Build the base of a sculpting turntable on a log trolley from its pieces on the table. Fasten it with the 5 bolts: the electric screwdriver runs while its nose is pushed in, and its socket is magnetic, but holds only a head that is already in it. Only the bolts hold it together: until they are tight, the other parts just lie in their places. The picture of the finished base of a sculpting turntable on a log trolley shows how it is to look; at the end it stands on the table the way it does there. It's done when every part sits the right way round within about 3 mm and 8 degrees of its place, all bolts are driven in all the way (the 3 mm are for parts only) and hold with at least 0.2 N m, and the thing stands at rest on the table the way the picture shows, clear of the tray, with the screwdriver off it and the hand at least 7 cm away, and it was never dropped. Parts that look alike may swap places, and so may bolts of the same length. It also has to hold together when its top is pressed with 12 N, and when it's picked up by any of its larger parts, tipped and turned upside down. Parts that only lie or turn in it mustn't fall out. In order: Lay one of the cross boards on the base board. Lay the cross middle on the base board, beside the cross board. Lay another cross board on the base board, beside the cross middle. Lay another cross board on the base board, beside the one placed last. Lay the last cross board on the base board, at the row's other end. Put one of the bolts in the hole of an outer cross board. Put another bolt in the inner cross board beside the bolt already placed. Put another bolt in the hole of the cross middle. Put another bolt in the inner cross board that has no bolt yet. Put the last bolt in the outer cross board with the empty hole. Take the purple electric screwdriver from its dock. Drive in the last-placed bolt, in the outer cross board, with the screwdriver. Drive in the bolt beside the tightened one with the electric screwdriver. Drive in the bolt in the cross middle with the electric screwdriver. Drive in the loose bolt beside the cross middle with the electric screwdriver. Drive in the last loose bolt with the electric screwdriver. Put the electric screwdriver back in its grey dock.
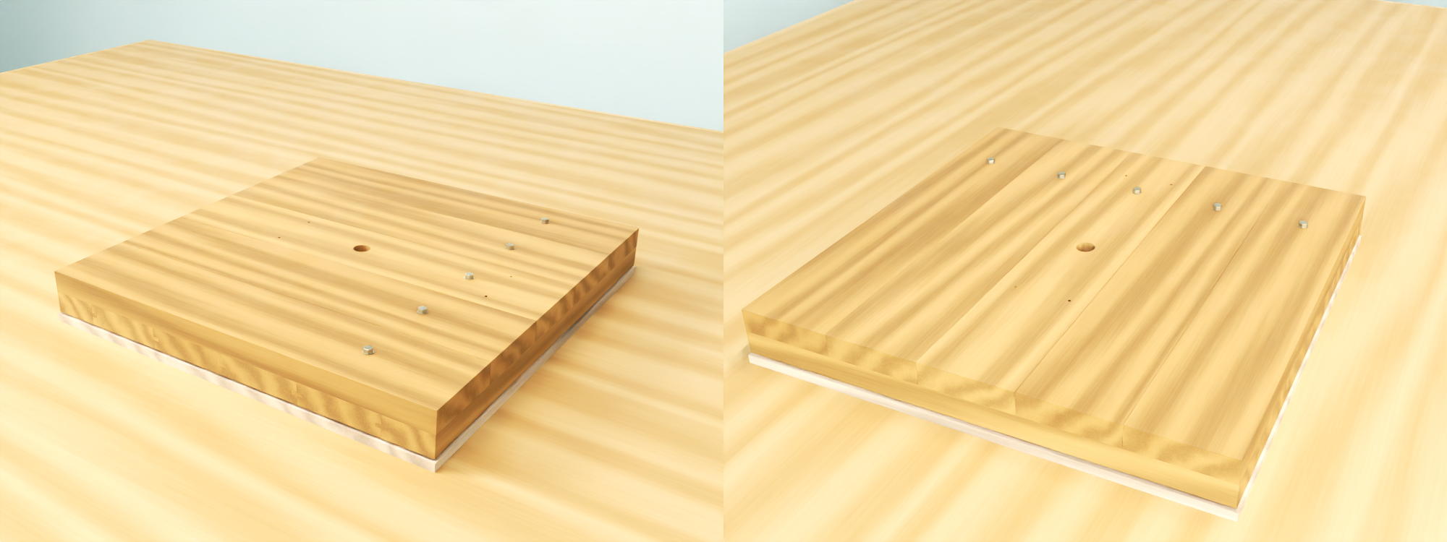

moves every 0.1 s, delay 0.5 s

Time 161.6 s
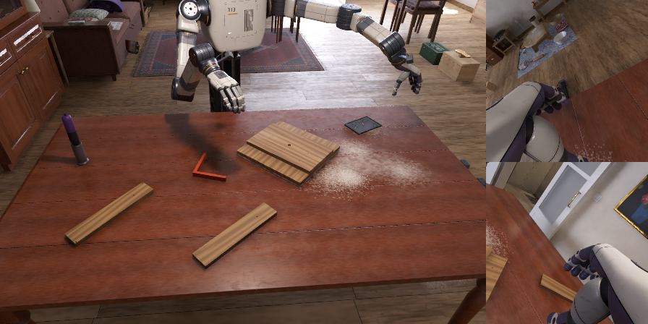C539 R486650509522593469555462426066t515506624i521587625m504587625r488588621l473588609e430672590 L664663562502600493401501484084t515503624i521404626m504404625r488403622l472403606e616611642

B495427432
B499426431
B503428432
L501500500 B506429433
B509434436
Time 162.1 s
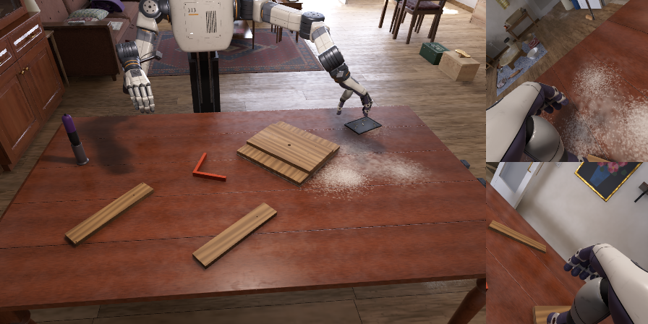C539 R409650511514593465536462415066t515506624i521587625m504587625r488588621l473588609e374672603 L595663520500600493400500508084t515503624i521404626m504404625r488403622l472403606e567611609

B511438439
B513442442
B515447446
B516453450
B516459455
